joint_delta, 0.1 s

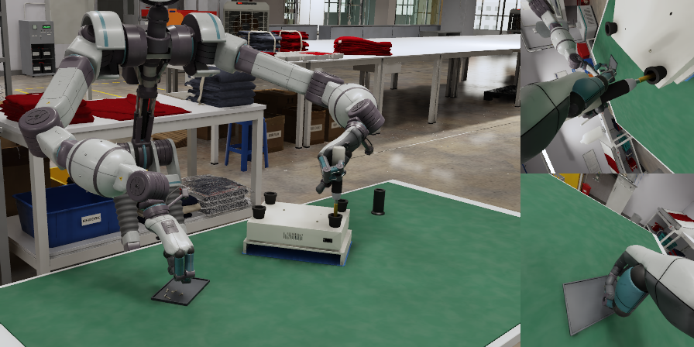R joints 76 35 -66 67 47 -48 34, 914 -243 32, 0 7 -100, 100 4 0, 0, tips 24 50 133, 28 66 135, 9 55 85. L joints 88 42 -69 68 123 -47 -144, 952 208 252, 83 -31 -46, 43 88 20, 0, tips 84 -118 98, 31 -52 101, 7 -52 91. Torso joints 499. Base. Camera 2297 -789 715, -84 47 -26, 48 88 3

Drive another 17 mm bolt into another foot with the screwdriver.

R500500500500500500500501t500501500i500498499m500500501 L498502503504499504498500t499500501i500500493m501498494 B500500500
